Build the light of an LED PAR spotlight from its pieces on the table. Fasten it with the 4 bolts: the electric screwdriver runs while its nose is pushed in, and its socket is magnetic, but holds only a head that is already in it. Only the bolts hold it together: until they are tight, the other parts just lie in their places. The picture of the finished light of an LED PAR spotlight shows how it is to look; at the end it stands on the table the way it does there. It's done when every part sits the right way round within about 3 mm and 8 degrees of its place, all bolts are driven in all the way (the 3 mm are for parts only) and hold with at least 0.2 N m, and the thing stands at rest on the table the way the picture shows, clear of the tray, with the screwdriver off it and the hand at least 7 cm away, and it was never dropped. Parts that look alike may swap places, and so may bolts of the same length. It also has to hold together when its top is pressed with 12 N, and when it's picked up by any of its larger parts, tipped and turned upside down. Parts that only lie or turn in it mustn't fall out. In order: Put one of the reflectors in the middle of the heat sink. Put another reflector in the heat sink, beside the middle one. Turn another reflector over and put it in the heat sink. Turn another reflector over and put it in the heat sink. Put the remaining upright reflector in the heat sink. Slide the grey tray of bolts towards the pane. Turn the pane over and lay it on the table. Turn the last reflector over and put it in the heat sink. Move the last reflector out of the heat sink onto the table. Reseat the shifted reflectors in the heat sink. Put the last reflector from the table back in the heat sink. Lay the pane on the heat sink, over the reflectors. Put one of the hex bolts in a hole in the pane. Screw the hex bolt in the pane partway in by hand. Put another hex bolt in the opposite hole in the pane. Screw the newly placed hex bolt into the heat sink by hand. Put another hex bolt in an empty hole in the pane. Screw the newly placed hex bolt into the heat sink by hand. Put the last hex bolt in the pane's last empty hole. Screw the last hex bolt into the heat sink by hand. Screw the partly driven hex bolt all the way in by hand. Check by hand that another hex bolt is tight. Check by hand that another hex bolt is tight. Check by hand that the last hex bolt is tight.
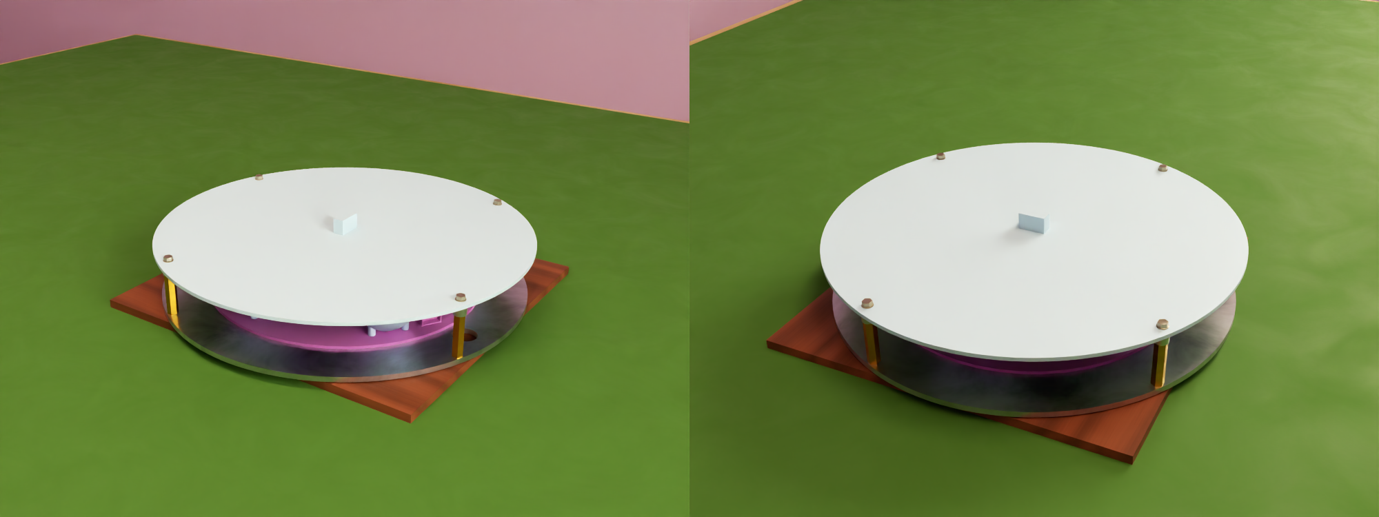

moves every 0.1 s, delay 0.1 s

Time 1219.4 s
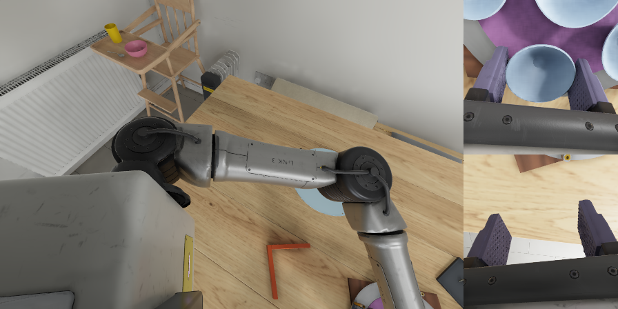C560 R580633162506598520597499476076e522583093 L591649208530595501472510404066e559582284

L500503500498501504500
L500503501496500506500
L501503501496499506500
L501503501496498506500
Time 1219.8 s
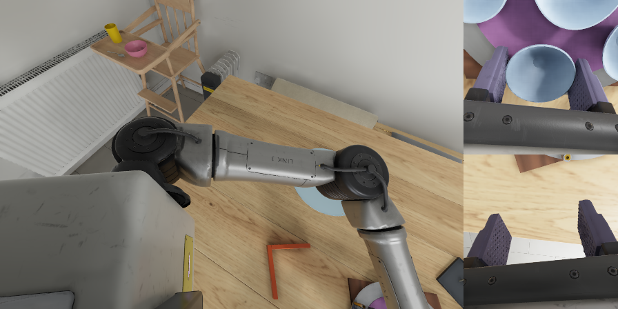C560 R580633162506598520597499476076e522583093 L591650208523597497472504404066e559583286

L501503501496497506500
L501503501496497505500
L501502501498501504500
L501503500499506503500
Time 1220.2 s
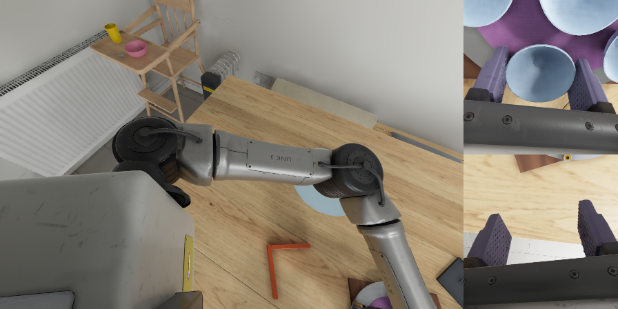C560 R580633162506598520597499476076e523582093 L592650209517598493473497404066e558585287

hold
L499503501500498500500
hold
L500503501501500500500
